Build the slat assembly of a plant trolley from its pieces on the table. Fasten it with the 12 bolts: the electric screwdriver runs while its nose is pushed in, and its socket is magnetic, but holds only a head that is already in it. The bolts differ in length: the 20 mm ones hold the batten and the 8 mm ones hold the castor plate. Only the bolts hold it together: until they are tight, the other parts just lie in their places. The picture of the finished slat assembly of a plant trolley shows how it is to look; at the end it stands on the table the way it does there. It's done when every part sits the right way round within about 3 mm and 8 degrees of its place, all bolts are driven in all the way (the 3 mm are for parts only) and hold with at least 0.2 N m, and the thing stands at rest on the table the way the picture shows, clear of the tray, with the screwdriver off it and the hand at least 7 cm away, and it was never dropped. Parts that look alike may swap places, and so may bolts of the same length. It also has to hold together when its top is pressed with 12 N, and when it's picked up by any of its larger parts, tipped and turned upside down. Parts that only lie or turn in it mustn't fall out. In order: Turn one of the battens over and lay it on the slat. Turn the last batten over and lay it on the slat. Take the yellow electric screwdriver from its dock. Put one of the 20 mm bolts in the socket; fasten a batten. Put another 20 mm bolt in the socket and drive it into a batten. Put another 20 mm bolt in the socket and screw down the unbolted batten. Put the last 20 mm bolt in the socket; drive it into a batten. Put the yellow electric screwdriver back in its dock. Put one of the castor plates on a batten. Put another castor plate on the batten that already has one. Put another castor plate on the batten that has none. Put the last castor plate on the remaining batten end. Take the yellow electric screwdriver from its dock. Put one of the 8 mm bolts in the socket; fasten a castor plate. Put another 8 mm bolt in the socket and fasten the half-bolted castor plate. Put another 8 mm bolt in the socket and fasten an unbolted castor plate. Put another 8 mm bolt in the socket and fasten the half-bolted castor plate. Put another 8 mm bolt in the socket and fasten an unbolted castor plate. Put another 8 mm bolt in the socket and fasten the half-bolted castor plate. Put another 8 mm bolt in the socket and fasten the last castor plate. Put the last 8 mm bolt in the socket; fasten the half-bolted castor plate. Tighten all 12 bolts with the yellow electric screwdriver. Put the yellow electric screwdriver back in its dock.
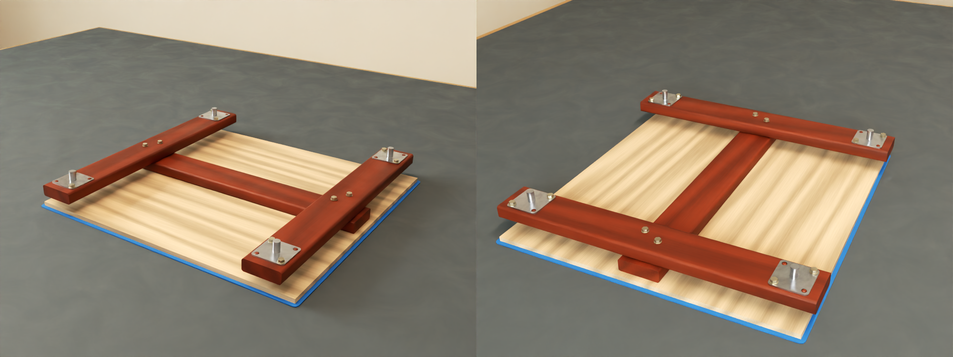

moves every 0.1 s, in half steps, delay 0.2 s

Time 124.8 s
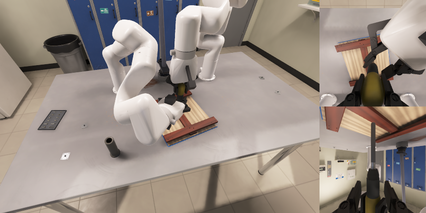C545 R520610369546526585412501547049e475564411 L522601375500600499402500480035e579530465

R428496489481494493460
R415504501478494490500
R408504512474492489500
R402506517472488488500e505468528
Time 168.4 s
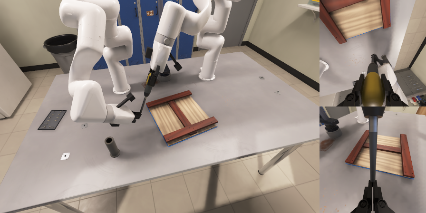C545 R471634369562563548561501421002e442533425 L490593383466591475516479403035e580526477

hold
hold
hold
hold
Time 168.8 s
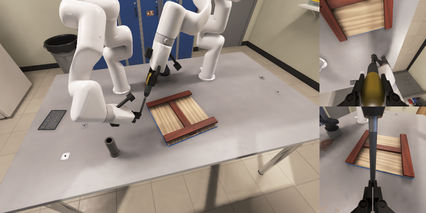C545 R471634369562563548561501421002e442533425 L490593382466591475519481404035e580526477

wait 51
R500500500500500500514
hold
L501498498
R496502499500500500506 L502496499
R489502495 L503490505501500498500
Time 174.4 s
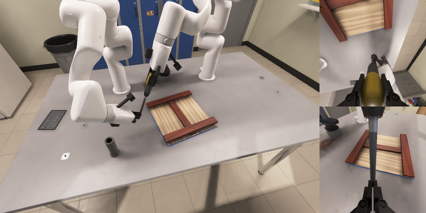C545 R471634369562563548561501421009e442533425 L490593382466591475519480404035e580526477

R479504494499500502500 L506488510501502498500
R468504497499500504500 L512488518499508496500
R455508506500502508500 L523492529499516489500
R439508518498504514500 L531496544498526483500
